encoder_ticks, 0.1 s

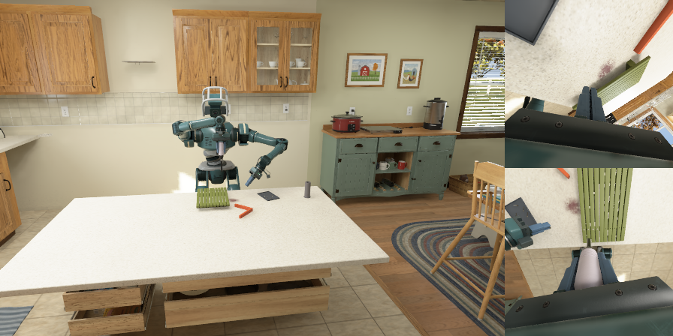R joints 110 10 -84 81 -72 102 -116, 440 15 1076, 1 0 -100, 18 -98 0, 33. L joints 70 61 -84 100 -71 49 -108, 482 185 843, 17 -64 -75, 68 -48 56, 2. Torso joints 335. Base. Camera 2499 -85 1568, -95 14 -29, 15 99 0
3294,2159,1096,2969,1227,3209,728,33,2845,2744,1089,3188,1246,2602,822,2,335,0,0,2048

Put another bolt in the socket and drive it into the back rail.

3295,2159,1096,2969,1227,3210,728,1,2781,2753,1114,3235,1336,2490,921,0,336,0,0,2048
